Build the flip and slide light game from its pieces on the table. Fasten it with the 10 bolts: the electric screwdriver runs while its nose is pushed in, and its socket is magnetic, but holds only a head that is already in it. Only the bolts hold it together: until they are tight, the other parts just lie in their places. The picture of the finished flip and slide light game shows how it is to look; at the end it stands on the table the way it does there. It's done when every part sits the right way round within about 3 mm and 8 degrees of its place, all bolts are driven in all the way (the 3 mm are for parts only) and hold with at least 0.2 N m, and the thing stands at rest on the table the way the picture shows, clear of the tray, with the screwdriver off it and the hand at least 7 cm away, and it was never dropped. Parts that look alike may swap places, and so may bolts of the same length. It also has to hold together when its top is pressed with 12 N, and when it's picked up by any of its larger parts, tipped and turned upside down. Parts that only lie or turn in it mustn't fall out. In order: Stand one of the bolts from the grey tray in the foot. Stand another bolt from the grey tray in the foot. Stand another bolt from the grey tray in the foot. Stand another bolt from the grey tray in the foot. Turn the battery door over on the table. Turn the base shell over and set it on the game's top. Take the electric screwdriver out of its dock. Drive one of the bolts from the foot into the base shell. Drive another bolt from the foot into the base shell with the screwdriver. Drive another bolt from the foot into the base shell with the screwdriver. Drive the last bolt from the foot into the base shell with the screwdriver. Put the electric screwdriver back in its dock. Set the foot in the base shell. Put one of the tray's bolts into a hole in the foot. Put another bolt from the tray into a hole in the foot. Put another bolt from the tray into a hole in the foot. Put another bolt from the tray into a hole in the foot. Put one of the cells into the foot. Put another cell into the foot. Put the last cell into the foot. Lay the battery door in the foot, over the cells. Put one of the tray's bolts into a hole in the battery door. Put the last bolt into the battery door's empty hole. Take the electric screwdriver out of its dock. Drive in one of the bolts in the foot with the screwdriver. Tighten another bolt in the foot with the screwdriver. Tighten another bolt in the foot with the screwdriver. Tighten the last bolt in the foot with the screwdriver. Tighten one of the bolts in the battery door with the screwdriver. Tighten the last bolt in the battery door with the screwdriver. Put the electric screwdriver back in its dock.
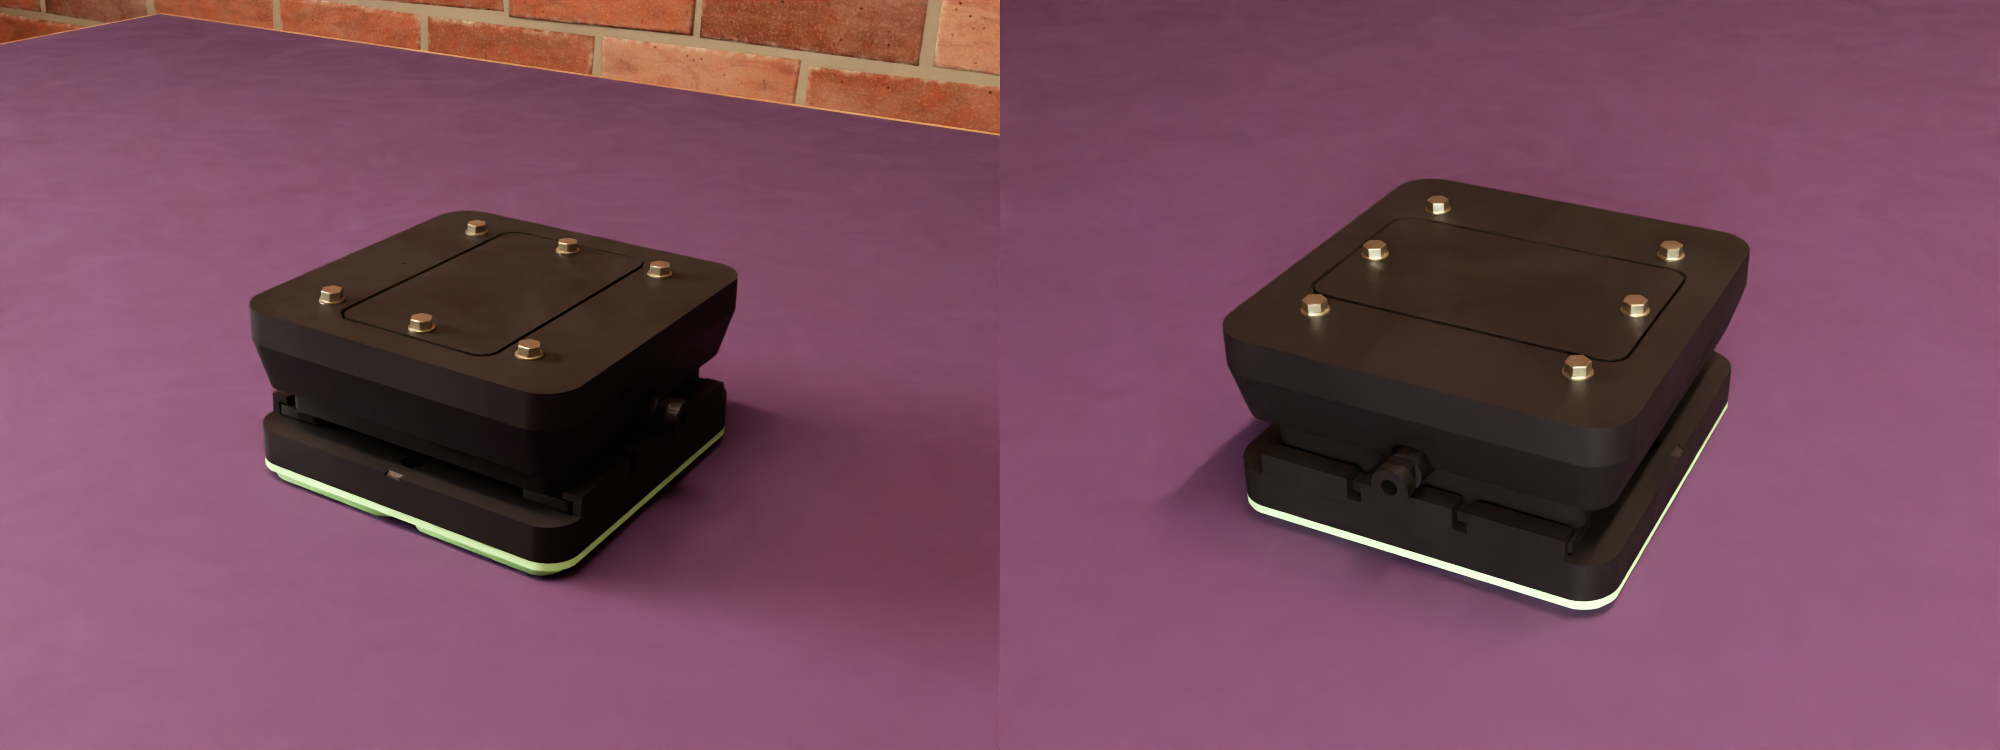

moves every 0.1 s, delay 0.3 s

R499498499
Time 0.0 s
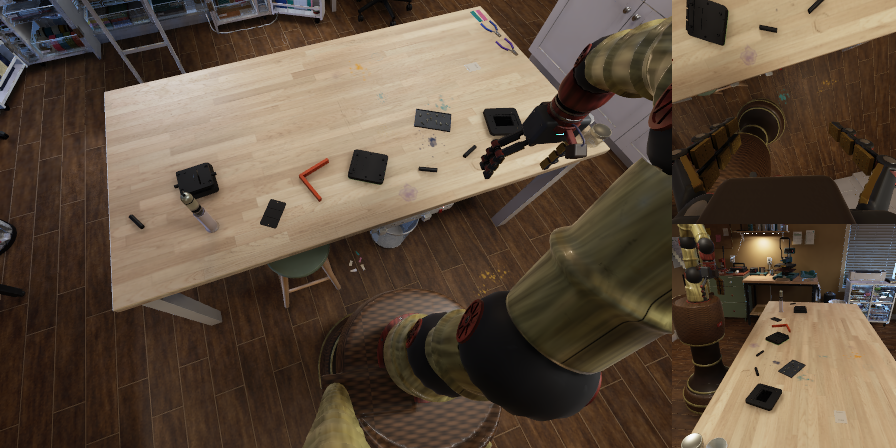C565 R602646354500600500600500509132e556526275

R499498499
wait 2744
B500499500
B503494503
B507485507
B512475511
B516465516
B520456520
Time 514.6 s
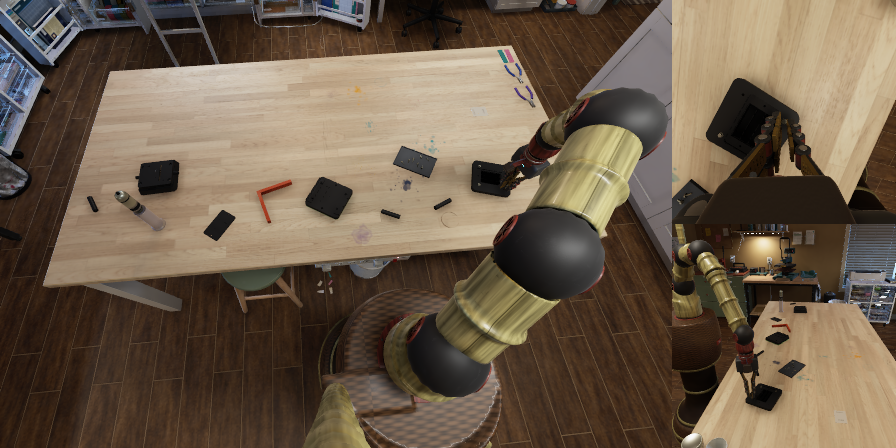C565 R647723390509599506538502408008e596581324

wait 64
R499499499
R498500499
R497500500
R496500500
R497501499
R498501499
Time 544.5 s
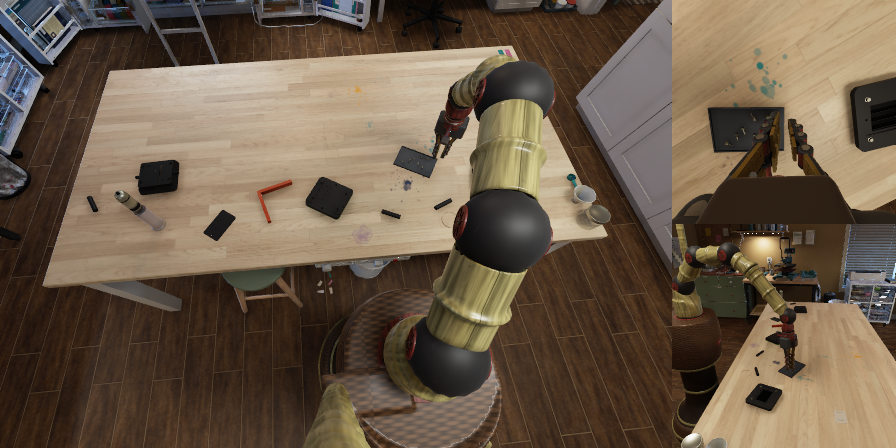C565 R589721426508600506596494474013e565584343

R485509505501484500500
R494505502501494500500
R500502500501499500500
R500502498
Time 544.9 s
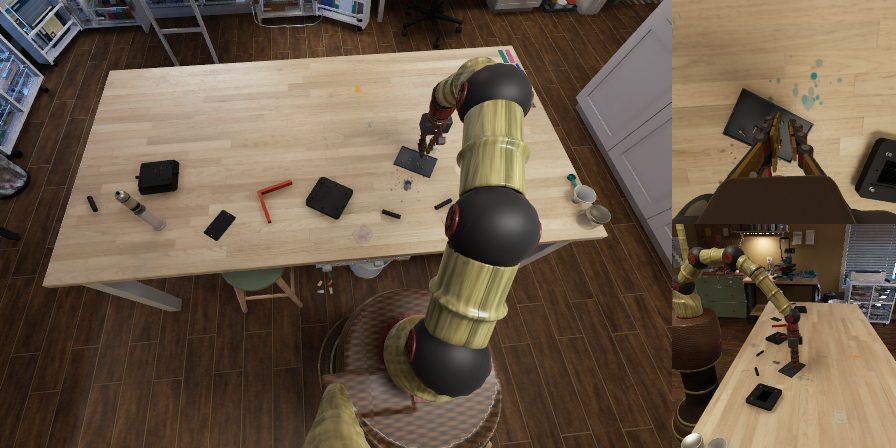C565 R579726430505600508599494512013e561588345

R500502498
R499501499
hold
hold
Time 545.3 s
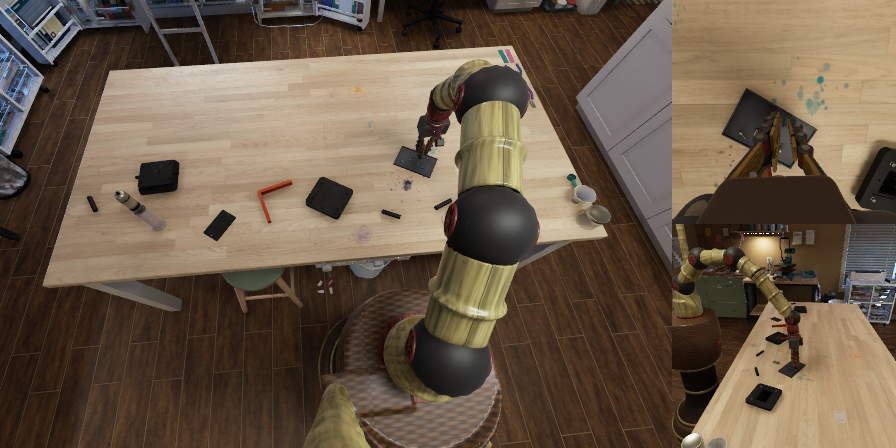C565 R579727430505599509599494513013e561589346

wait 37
R500499498
R501501498
R501502497
R501502498
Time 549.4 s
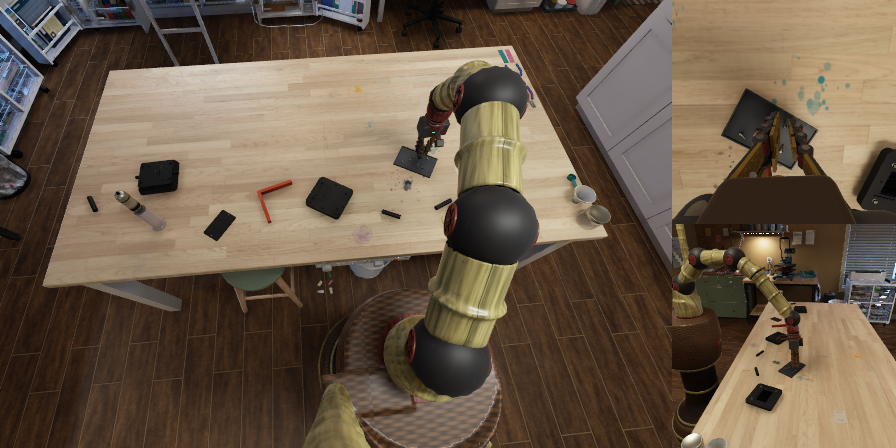C565 R579728430505599509599494513013e561589346

R501501498
R500502499
R500502499
R500503500
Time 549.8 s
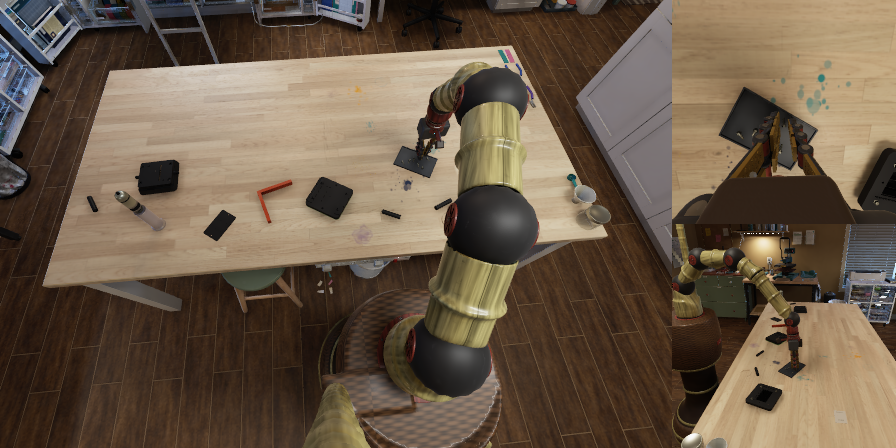C565 R580729430505599509599494513013e562590346

R500502500
R499501500
R499499500
R500499500
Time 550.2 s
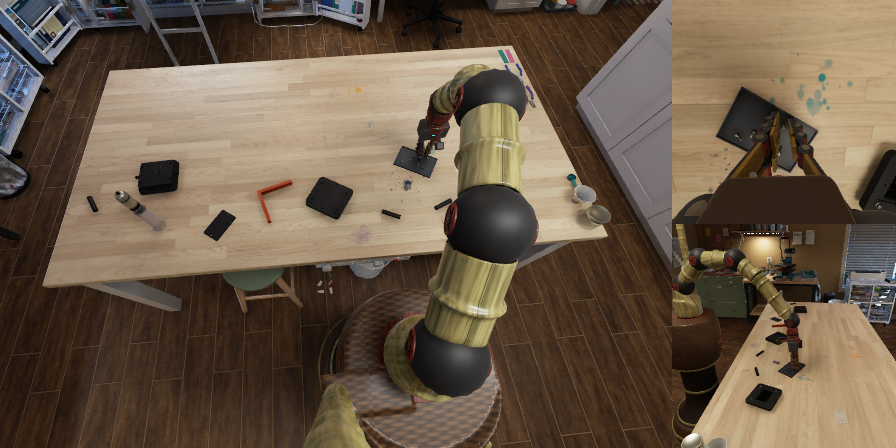C565 R580731430505599509599494513013e562591347

R500500500
R499498499
hold
R500498499
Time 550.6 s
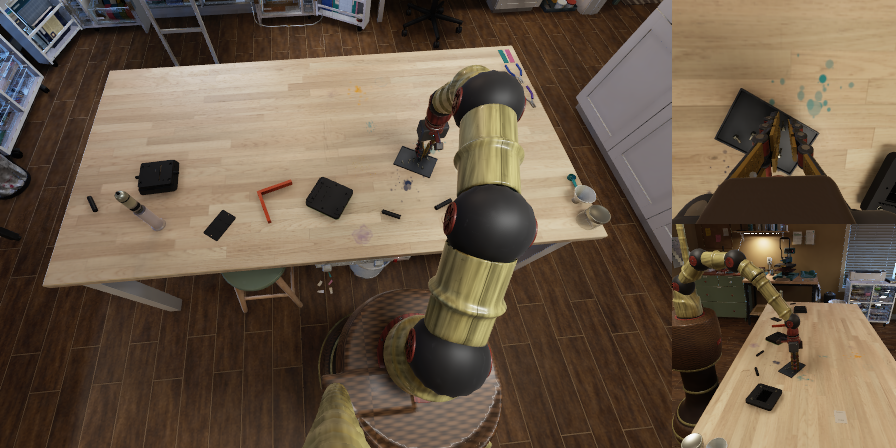C565 R580731430505599509599494513013e562592347

hold
hold
hold
hold
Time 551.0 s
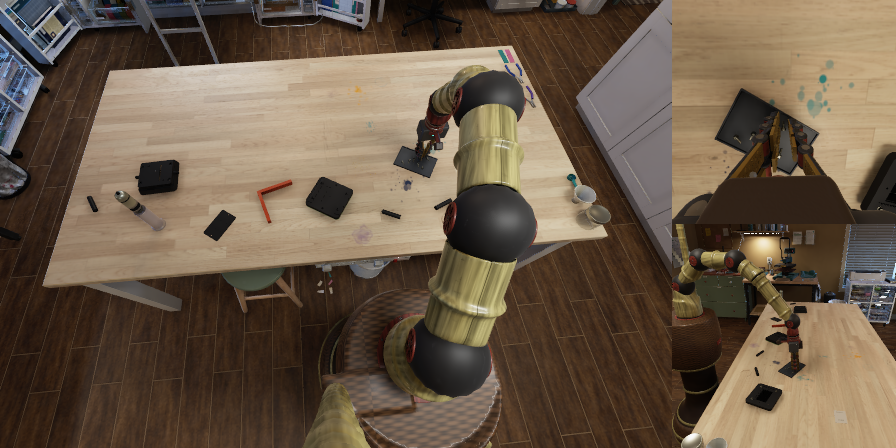C565 R580731430505599509599494513013e562592347

hold
R499498498500500500494
hold
hold
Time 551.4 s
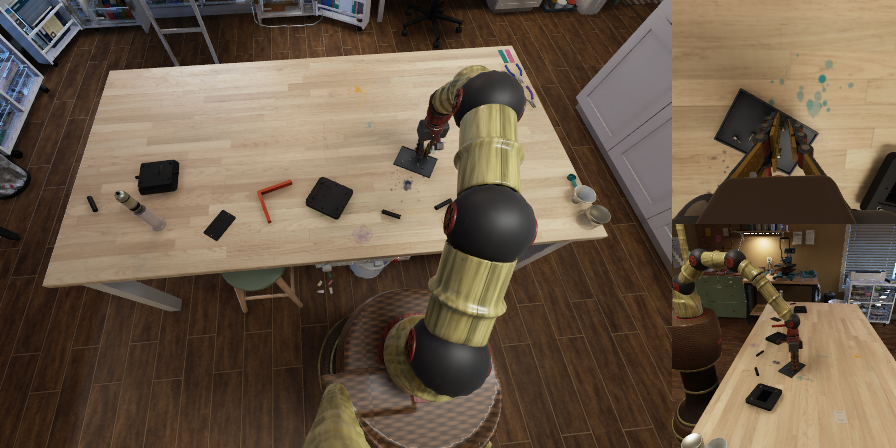C565 R580731430505599509599494513013e562592347

hold
hold
hold
R499498499500500500497
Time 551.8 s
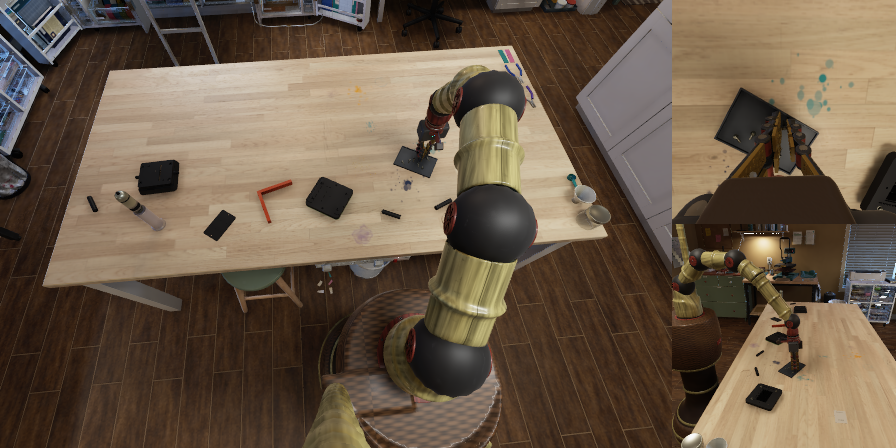C565 R580731430505599509599494513009e562592347

hold
hold
hold
hold
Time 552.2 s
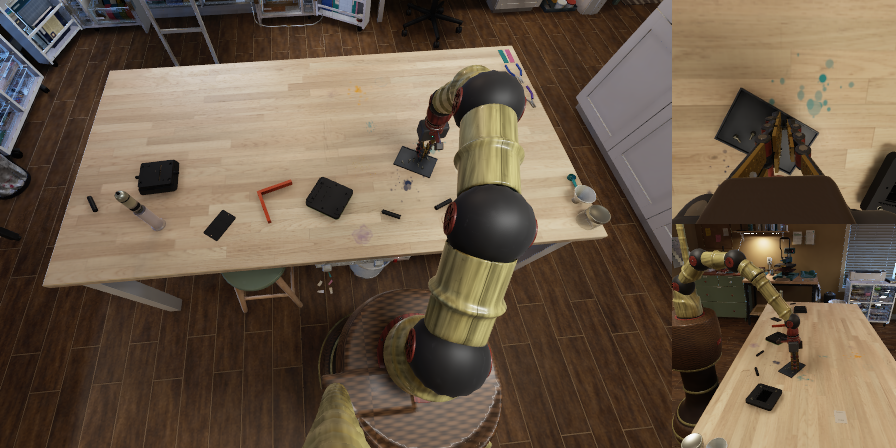C565 R580731430505599509599494513008e562592347

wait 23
R500495499
R499489499
R491481498501496500500
R478475494500492500500
R464477490500486500500
R453483487500482501500
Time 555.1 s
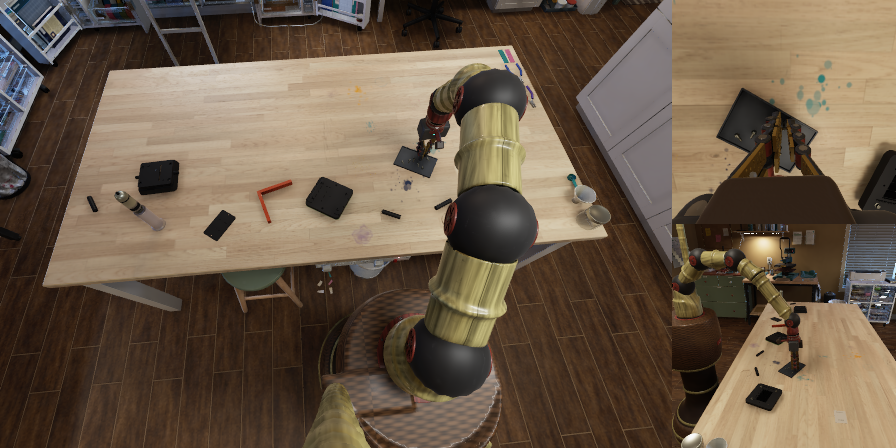C565 R579728430504599509599494515008e561589345

R447490486499479501500
R446492486499478501500
R445494486499477501500
R444496485500478501500
